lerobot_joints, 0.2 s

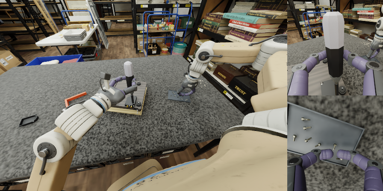R joints 119 69 -127 97 -73 3 -129, 366 -509 781, 7 -4 -100, -41 -91 1, 5, tips 0 -11 130, 0 11 131. L joints 34 -8 -42 114 -26 -53 125, 421 -151 1011, 57 -81 -12, -82 -57 1, 25, tips 0 21 145, 0 -21 146. Torso joints 384. Base. Head -29 46. Camera 104 -43 1254, 61 -34 -72, -49 -87 0
{"right_j1.pos": 118.5, "right_j2.pos": 69.0, "right_j3.pos": -127.1, "right_j4.pos": 97.1, "right_j5.pos": -73.1, "right_j6.pos": 2.8, "right_j7.pos": -129.3, "right_grip.pos": 4, "right_thumb_x.pos": 0.0, "right_thumb_y.pos": -11.2, "right_thumb_z.pos": 130.0, "right_index_x.pos": 0.0, "right_index_y.pos": 10.8, "right_index_z.pos": 130.6, "left_j1.pos": 34.3, "left_j2.pos": -8.5, "left_j3.pos": -41.8, "left_j4.pos": 114.1, "left_j5.pos": -26.4, "left_j6.pos": -52.7, "left_j7.pos": 124.9, "left_grip.pos": 20, "left_thumb_x.pos": 0.0, "left_thumb_y.pos": 21.0, "left_thumb_z.pos": 144.8, "left_index_x.pos": 0.0, "left_index_y.pos": -20.7, "left_index_z.pos": 146.2, "t1.pos": 384.5, "forward.pos": 0.0, "left.pos": 0.0, "turn_left.pos": 0.0, "pan.pos": -29.4, "tilt.pos": 45.6}

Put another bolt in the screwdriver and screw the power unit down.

{"right_j1.pos": 118.4, "right_j2.pos": 69.0, "right_j3.pos": -127.2, "right_j4.pos": 97.1, "right_j5.pos": -73.0, "right_j6.pos": 2.8, "right_j7.pos": -129.3, "right_grip.pos": 4, "right_thumb_x.pos": 0.0, "right_thumb_y.pos": -11.1, "right_thumb_z.pos": 130.0, "right_index_x.pos": 0.0, "right_index_y.pos": 9.9, "right_index_z.pos": 130.6, "left_j1.pos": 34.2, "left_j2.pos": -8.5, "left_j3.pos": -41.9, "left_j4.pos": 114.3, "left_j5.pos": -26.3, "left_j6.pos": -52.7, "left_j7.pos": 124.8, "left_grip.pos": 8, "left_thumb_x.pos": 0.0, "left_thumb_y.pos": -9.6, "left_thumb_z.pos": 129.6, "left_index_x.pos": 0.0, "left_index_y.pos": 23.2, "left_index_z.pos": 120.2, "t1.pos": 384.6, "forward.pos": 0.0, "left.pos": 0.0, "turn_left.pos": 0.0, "pan.pos": -29.3, "tilt.pos": 45.6}
